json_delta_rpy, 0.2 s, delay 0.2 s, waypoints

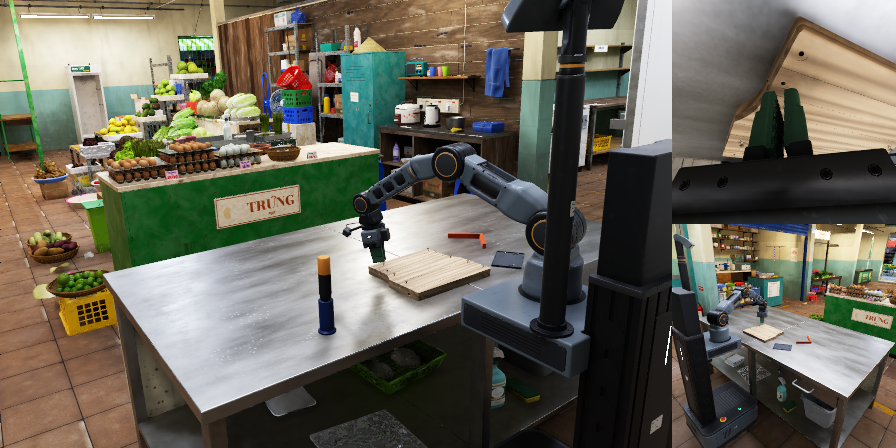R 594 138 827, -15 -11 -98, 59 -81 0, 6. Base. Camera -700 1111 1415, 81 -51 -28, -54 -84 -4

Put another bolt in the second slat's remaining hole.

{"arm": {"position": {"x": 4.9, "y": 2.8, "z": -5.0}, "rotation": {"roll": 0.5, "pitch": -0.5, "yaw": 0.0}, "grip": 0.00}, "base": {"forward": 0.1, "left": 0.0, "turn_left": 0.0}}
